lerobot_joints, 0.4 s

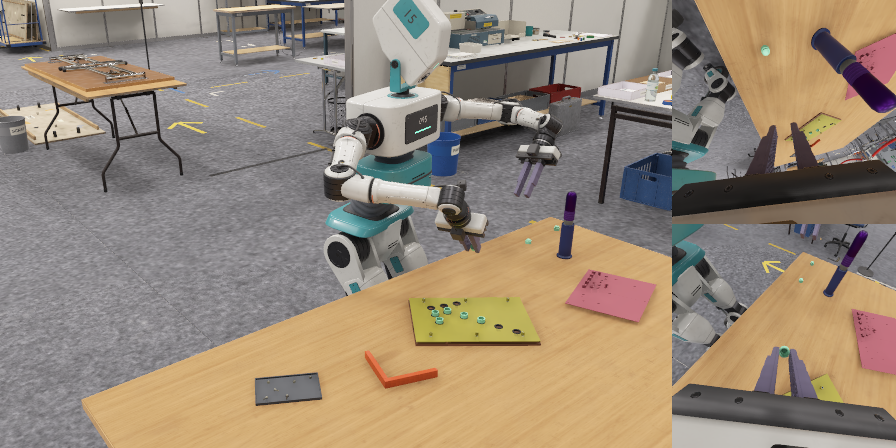R joints 72 64 -75 85 -57 78 -83, 473 -261 143, -5 66 -75, 99 11 3, 18. L joints 75 56 -74 102 -64 65 -65, 459 114 191, -1 -70 -71, 97 -17 15, 26. Torso joints 331. Base. Camera 1215 -1841 925, -57 73 -38, 79 61 -2
{"right_j1.pos": 71.6, "right_j2.pos": 64.0, "right_j3.pos": -74.7, "right_j4.pos": 84.5, "right_j5.pos": -57.5, "right_j6.pos": 78.4, "right_j7.pos": -82.7, "right_grip.pos": 14, "left_j1.pos": 74.6, "left_j2.pos": 56.3, "left_j3.pos": -73.6, "left_j4.pos": 102.0, "left_j5.pos": -63.6, "left_j6.pos": 65.5, "left_j7.pos": -65.1, "left_grip.pos": 20, "t1.pos": 331.3, "forward.pos": 0.0, "left.pos": 0.0, "turn_left.pos": 0.0}

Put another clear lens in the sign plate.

{"right_j1.pos": 73.1, "right_j2.pos": 62.2, "right_j3.pos": -78.8, "right_j4.pos": 78.2, "right_j5.pos": -72.8, "right_j6.pos": 82.0, "right_j7.pos": -86.8, "right_grip.pos": 0, "left_j1.pos": 80.5, "left_j2.pos": 51.1, "left_j3.pos": -80.7, "left_j4.pos": 101.1, "left_j5.pos": -76.2, "left_j6.pos": 72.0, "left_j7.pos": -60.4, "left_grip.pos": 20, "t1.pos": 331.4, "forward.pos": 0.0, "left.pos": 0.0, "turn_left.pos": 0.0}
